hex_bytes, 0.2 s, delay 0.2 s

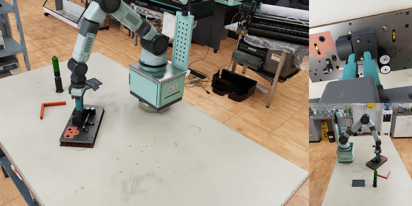R -336 816 1196, -5 100 1, 3 0 100, 14. Camera 933, 3 54 84, 100 -5 0

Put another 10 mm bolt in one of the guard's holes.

7FB7FC81B807814802D9E
